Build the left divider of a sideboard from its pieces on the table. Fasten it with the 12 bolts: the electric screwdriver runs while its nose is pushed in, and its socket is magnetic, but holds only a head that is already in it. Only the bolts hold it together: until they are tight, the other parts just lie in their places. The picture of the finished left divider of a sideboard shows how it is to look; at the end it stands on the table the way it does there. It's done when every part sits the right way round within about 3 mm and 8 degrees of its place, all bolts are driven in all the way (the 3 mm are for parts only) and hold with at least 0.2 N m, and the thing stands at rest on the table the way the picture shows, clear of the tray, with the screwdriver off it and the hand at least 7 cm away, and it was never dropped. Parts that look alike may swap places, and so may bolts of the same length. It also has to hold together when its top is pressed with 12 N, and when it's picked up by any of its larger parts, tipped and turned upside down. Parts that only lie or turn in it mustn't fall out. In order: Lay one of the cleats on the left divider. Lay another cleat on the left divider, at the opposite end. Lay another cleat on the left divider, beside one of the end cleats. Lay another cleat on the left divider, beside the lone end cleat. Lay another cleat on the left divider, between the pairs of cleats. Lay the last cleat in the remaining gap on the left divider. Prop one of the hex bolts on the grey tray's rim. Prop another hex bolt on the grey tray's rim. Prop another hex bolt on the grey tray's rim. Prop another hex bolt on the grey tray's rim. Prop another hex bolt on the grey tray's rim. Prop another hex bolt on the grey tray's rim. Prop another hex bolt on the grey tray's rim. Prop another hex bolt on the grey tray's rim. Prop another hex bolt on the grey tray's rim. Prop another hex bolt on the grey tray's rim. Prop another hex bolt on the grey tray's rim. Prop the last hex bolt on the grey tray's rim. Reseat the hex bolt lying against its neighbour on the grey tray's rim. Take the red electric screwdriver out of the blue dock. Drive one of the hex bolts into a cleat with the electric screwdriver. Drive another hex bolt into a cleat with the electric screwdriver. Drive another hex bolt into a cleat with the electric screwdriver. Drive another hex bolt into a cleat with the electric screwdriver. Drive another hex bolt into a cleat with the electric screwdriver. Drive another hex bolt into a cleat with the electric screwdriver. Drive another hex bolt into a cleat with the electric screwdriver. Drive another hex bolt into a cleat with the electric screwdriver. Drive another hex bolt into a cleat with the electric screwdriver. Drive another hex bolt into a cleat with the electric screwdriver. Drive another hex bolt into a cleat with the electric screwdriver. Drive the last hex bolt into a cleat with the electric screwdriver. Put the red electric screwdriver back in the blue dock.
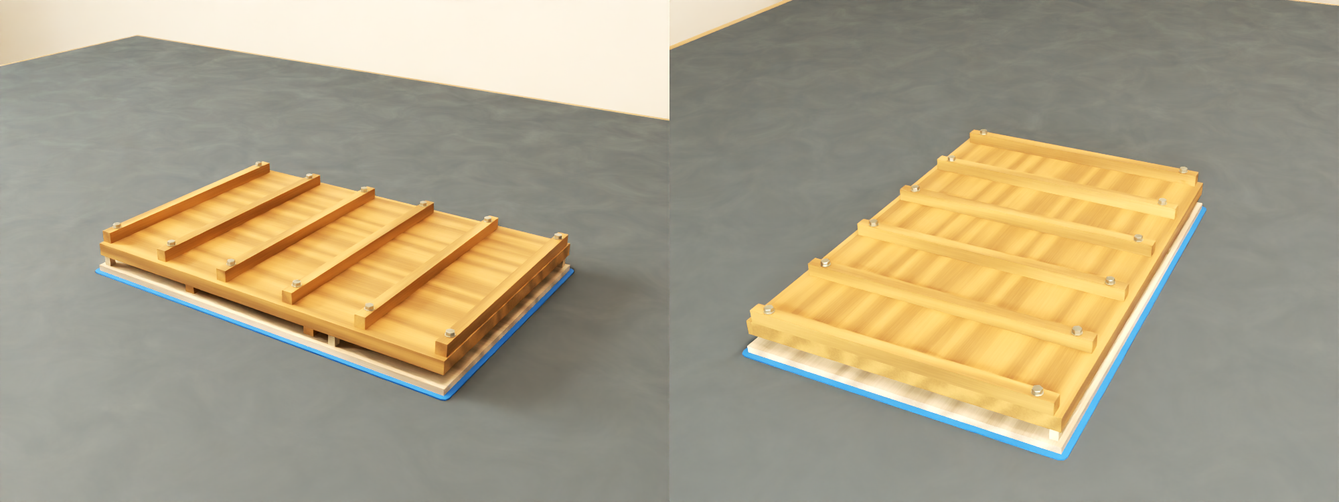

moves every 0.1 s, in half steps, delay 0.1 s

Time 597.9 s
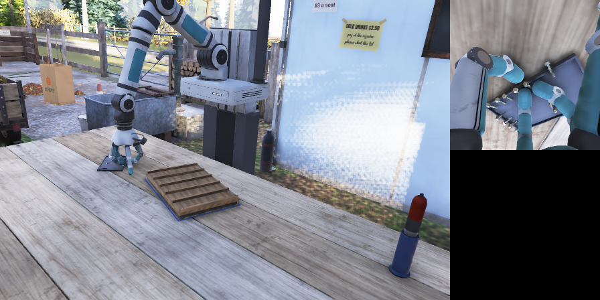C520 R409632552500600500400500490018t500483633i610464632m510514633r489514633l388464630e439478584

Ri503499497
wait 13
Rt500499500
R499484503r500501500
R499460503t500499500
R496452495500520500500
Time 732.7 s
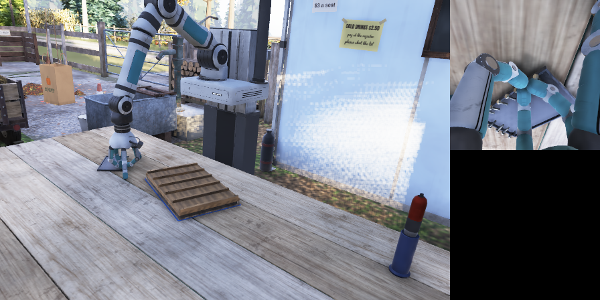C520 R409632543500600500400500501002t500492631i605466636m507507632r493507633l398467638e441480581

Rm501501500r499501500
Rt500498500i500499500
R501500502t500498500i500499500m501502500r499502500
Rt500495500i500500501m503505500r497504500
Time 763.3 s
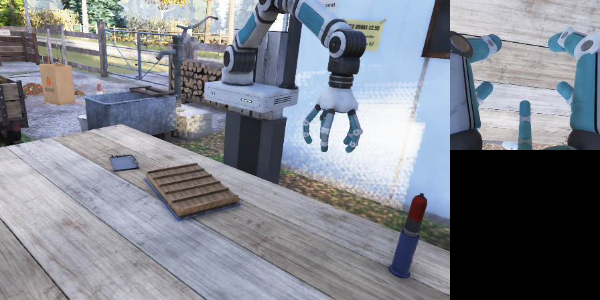C520 R580568456500600500507500400095t500444647i553483647m533545647r468545647l447483647e546471546

B500555500
B500554500
B500552500
B499549501
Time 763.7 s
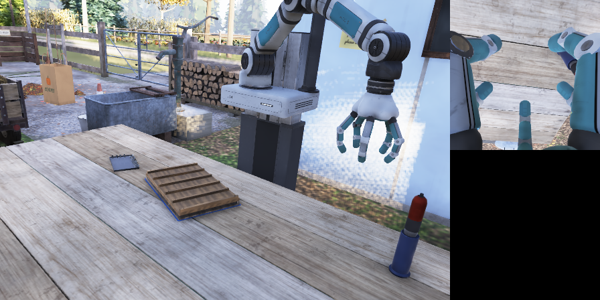C520 R599568440500600500507500400095t500444647i553483647m533545647r468545647l447483647e564471531

B499546501
B500541500
B500536500
B500530500
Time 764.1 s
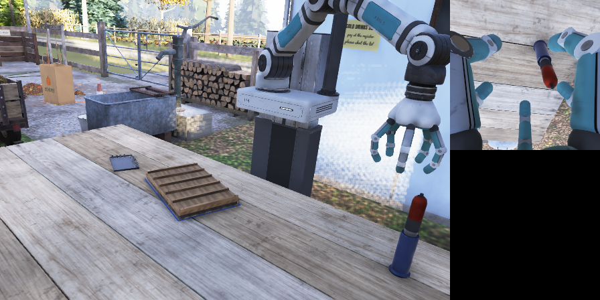C520 R615568427500600500507500400095t500444647i553483647m533545647r468545647l447483647e579471518

B500524500
B500518500
B500511500
hold
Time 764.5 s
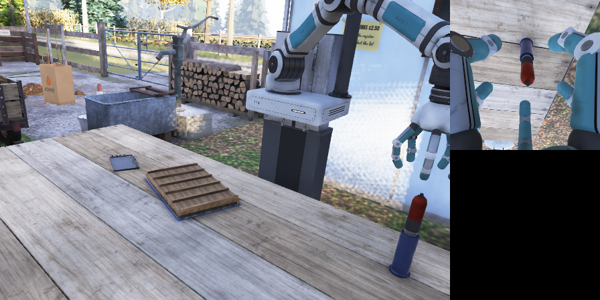C520 R623568420500600500507500400095t500444647i553483647m533545647r468545647l447483647e588471511

hold
hold
hold
hold
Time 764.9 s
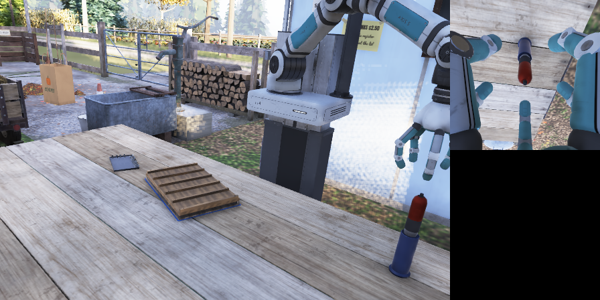C520 R623567419500600500507500400095t500444647i553483647m533545647r468545647l447483647e588471510

hold
hold
hold
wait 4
R508508497
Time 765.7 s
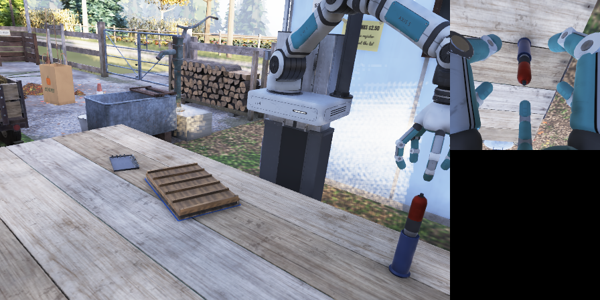C520 R624568419500600500507500400095t500444647i553483647m533545647r468545647l447483647e589471510

R518522492
R519522494
R508508499
hold
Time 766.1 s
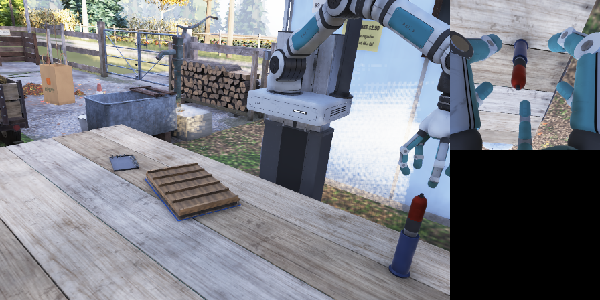C520 R627571418500600500507500400095t500444647i553483647m533545647r468545647l447483647e590475508

hold
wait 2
R501498502
hold
hold
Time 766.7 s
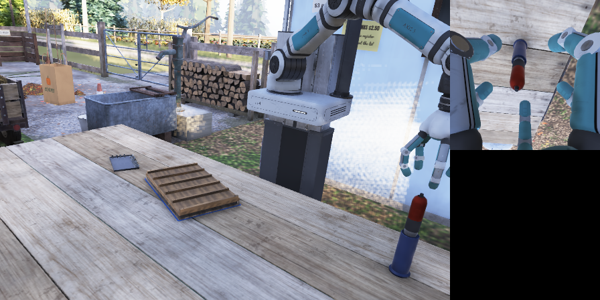C520 R627571418500600500507500400095t500444647i553483647m533545647r468545647l447483647e591475508

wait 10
R487500492
R468506473
R457516462t500504500i496501500m498497500r502497500l504501500
R456526464t500505500i495502500m497496500r503496500l505502500
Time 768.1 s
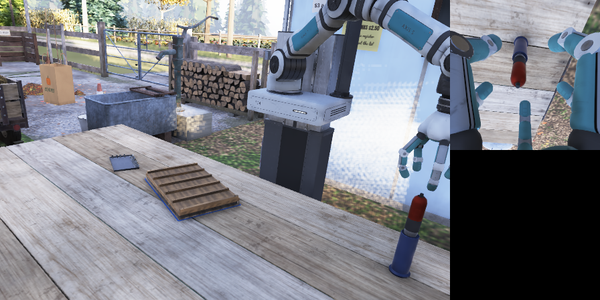C520 R625572416500600500507500400095t500444647i553483647m533545647r468545647l447483647e589476506

R469540477t500505500
R484556491t500505500i495502500m497496500r503496500l505502500
R496562499t500507500i493502500m496494500r504494500l507502500
R499560503t500510500i491503500m494492500r506492500l509503500
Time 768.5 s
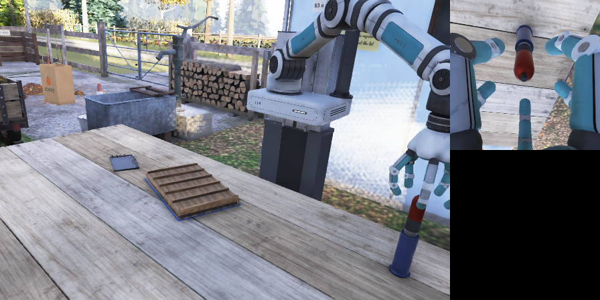C520 R617580409500600500507500400086t500449647i549484647m530541647r470541647l451484647e588483500

R501556502t500505500i495501500m497495500r503495500l505501500
R499552503t500505500i495502500m496495500r504495500l505502500
R499540504t500501499i498500499m498498499r502498499l502501499
R498528505t500509498i489504497m492490496r507490496l512504497
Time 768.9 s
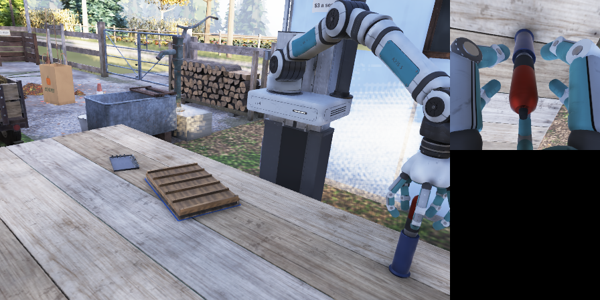C520 R617593408500600500507500400070t500457647i541487647m525535647r475535647l459487647e588489497

R499516504t500517495i477507492m486480491r514480491l523507492
R499510504t500523491i470510487m482475486r518475486l530509486
R501506504t500495502i505498503m504506503r496506503l494498503
R499504503m510514507r490514507
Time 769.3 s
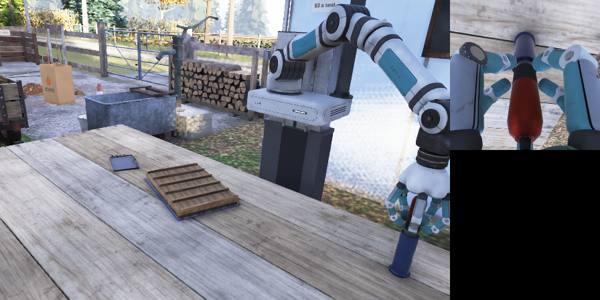C520 R617600409500600500507500400030t500474642i522493640m513517640r487517640l479493640e589491496

Rt500483506i520494507m513519508r487519508l480494507
Rt500494502i510497503m506509503r494509503l490497503
R501496504t500499500i503499500m502502500r498503500l497499500
Rr500499500l501500500
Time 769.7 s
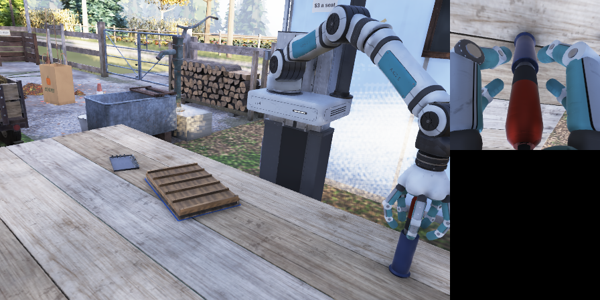C520 R617601409500600500507500400062t500461647i537488647m523531647r477531647l463488647e589492496

Rr501499500
R499498503
R499500503
R499504503
R499506503
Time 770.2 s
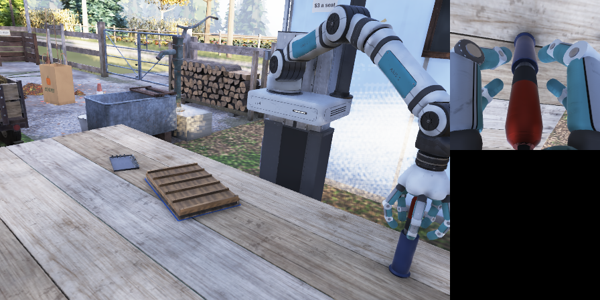C520 R617601409500600500507500400062t500461646i537488647m523532646r477532647l463488647e589492496

R499508503
R501508502
R501510504
R499510504
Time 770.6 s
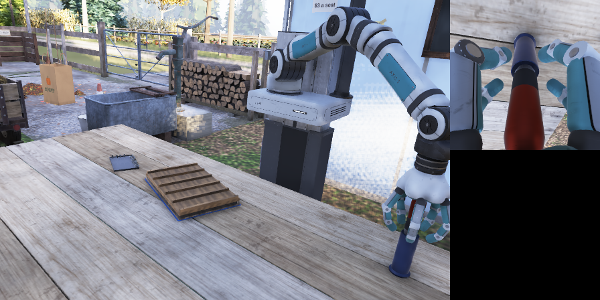C520 R617603409500600500507500400062t500461646i537488647m523532646r477532647l463488647e589493496

R499496503
hold
hold
hold
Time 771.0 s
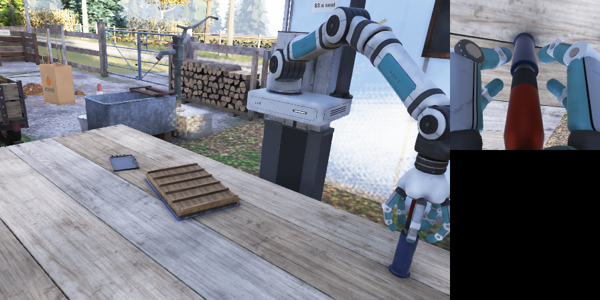C520 R617602408500600499507499400062t500461646i537488647m523532646r477532647l463488647e589493496

hold
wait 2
R499500504t500502500i498501500m499499500r502497500l503501500
Rt500506500i495502500m497496500r504495500l506502500
R501498504t500509500i491503500m495493500r505492500l509503500
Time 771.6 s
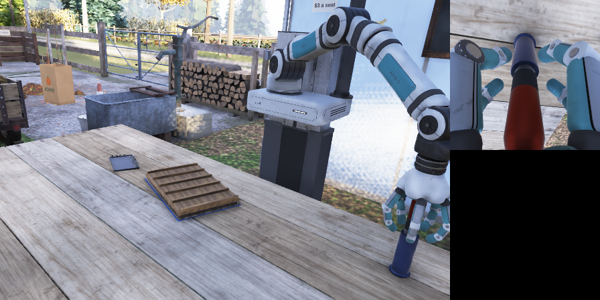C520 R617603409500600500507500400062t500461646i537488647m523532646r477531647l463488647e589493496

Rt500511500i489504500m493491500r506491500l511504500
Rt500511500i489504500m493491500r507490500l512504500
Rt500511500i489504500m493491500r507490500l512504500
Rt500505500m494491500r504495499l506502499
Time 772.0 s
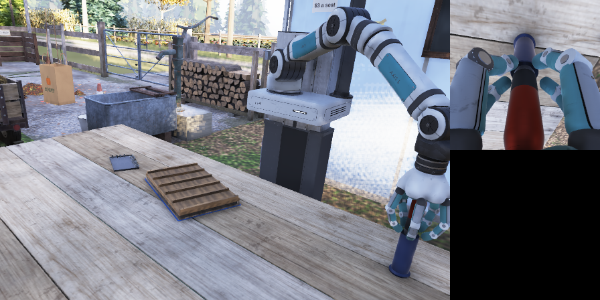C520 R617603409500600500507500400037t500474647i526492647m516522647r485521647l476492647e589493496

Rt500505500m497496500r504495499l506502499
Rt500502499i497501499m498497499r502498499l503501499
Rt500512494i485505492m492489492r509487492l516505491
Rt500520488i474508482m485479483r516478482l528509481
Rt500523486i470510478m482476479r519474478l532510477
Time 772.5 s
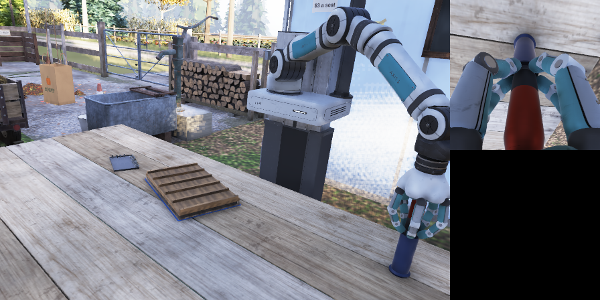C520 R617603409500600500507500400025t500479647i520494647m512516646r488516647l480494647e589493496

Rt500523486i469509478m482476479r518474478l532510477
Rt500523485i469509477r518474477l532510476
Rm482476478
hold
hold
Rm482476479r518473477
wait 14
Rr517473477
hold
hold
hold
Rm482476480
hold
hold
hold
hold
hold
hold
Ri469509477
Rm482477480
hold
hold
Rt500523485
hold
hold
hold
hold
hold
hold
hold
hold
hold
hold
hold
Rm483477480
hold
hold
hold
hold
hold
hold
hold
hold
hold
Ri468508477
hold
hold
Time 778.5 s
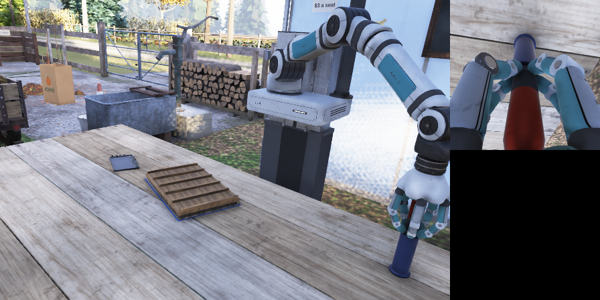C520 R617603409500600500507500400022t500480646i519494646m511515645r489515645l482494646e589493496

hold
hold
hold
hold
Rm483477481
Rr517472477
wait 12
Rt500524484i468508476
R499482503
R499458503
R501436504l532510477
R503426503
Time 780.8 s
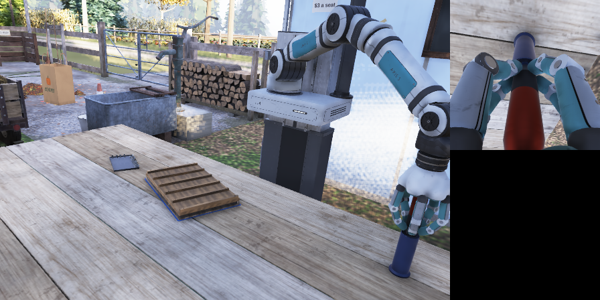C520 R617599409500600500507500400021t500480646i518494646m511515645r489515645l482494646e589491496

R501424504
R499426504m483478481
R497424503
R499424503
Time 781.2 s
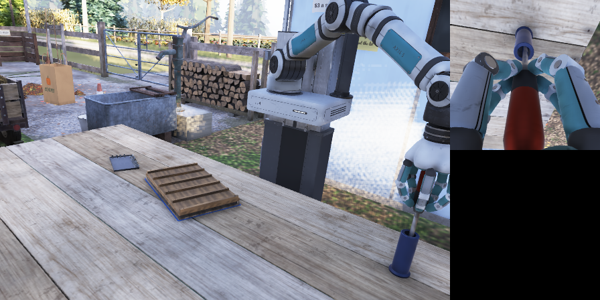C520 R617585409500600499507499400021t500480646i518494646m511515645r489515645l482494646e588484500

R495436510500492506500
R488456525499480517500
R478476541501468529500
R472490554502460537500r517472476
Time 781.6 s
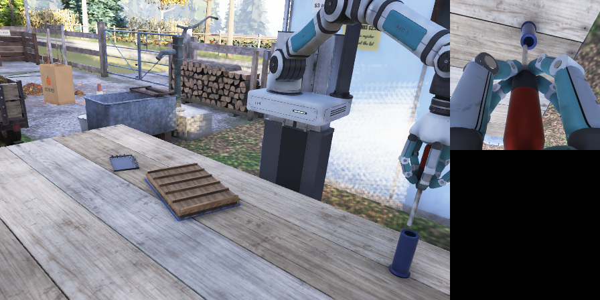C520 R615571411495600499514500401022t500480646i518494646m511515645r489515645l482494646e587477504

R465498558506454542500
R464502561509452544500
R462508564514450546500
R461514566516450547500
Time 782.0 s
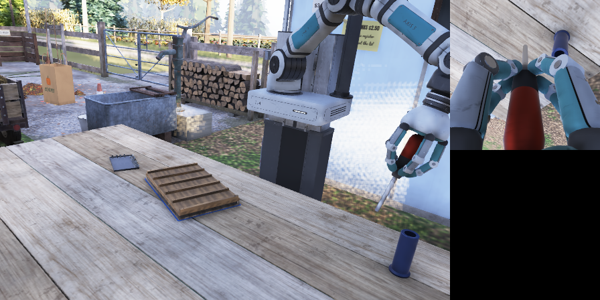C520 R607570422466594496544512411021t500480646i518494646m511515645r489515645l482494646e591471511

R459518567518448547500
R456520570522448547500
R451522572525448549500
R448522571527450548500
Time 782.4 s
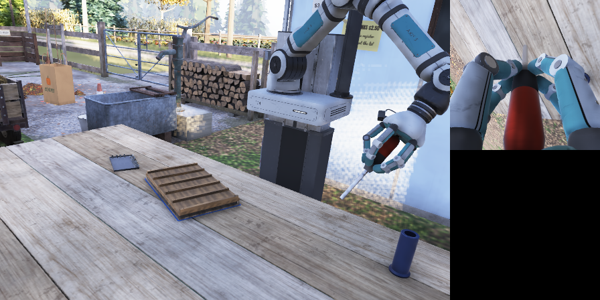C520 R597574436439578489565542437021t500481646i518494646m511515645r489514645l482494646e595467517

R446522571529450547500
R444524572533450546500
R442522571534452545500
R439520569536454543500
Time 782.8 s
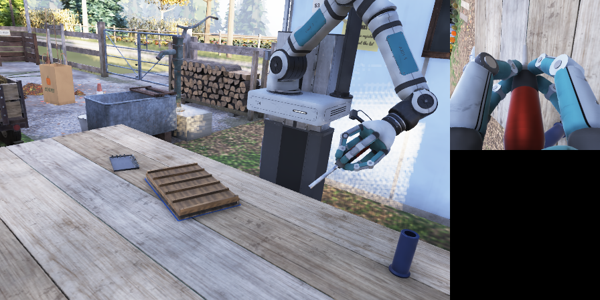C520 R587578449423559478563571470021t500481646i518494646m511515645r489514645l482494646e598465521

R442518564533460540500
R449514553527468531500l532509476
R466508537519480519500
R485500518509492508500r518473476
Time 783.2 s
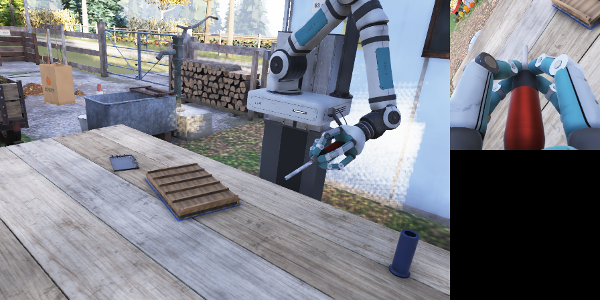C520 R572582464417541462539591512021t500481646i518494646m511515645r489514645l482494646e600465523

R496498506
hold
hold
hold
hold
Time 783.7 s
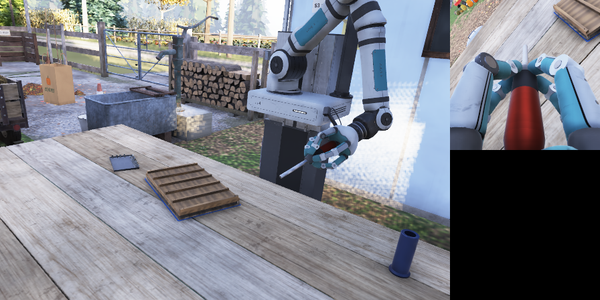C520 R571583466417539461535592517021t500481646i518494646m511515645r489514645l482494646e600464523

B500497500
B500491500
B500484500
R497496503 B500477500
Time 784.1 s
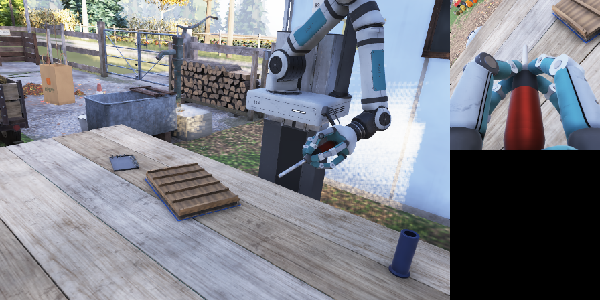C520 R570583467417539461535592517021t500481646i518494646m511515645r489514645l482494646e599464524

Rm483478482 B501470500
B501464500
B501458500
B500452501
